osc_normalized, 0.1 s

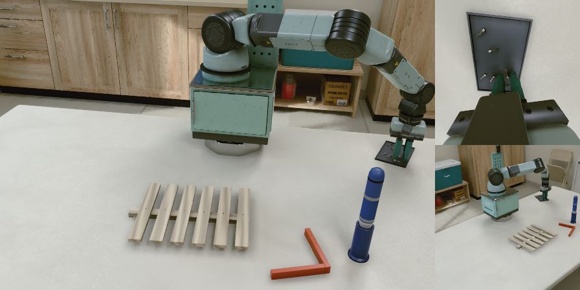R 18 546 15, 0 0 -100, 13 99 0, 16. Camera 1276 149 682, -87 -14 -47, -16 99 1

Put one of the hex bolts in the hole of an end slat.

[0.000, 0.000, 0.000, 0.000, 0.000, 0.000, 1.00]
